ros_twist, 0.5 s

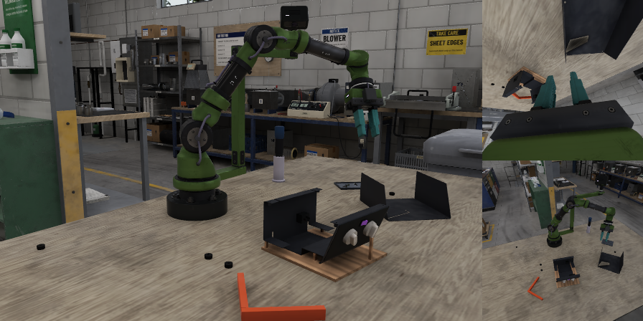R 347 335 221, 33 -29 -90, 62 79 -3, 30. Camera 821 -805 378, -62 76 -20, 77 64 0

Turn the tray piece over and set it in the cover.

twist: {linear: {x: 0.014, y: 0.025, z: -0.168}, angular: {x: -0.04, y: -0.12, z: -0.17}}
gripper: {position: 0.030}
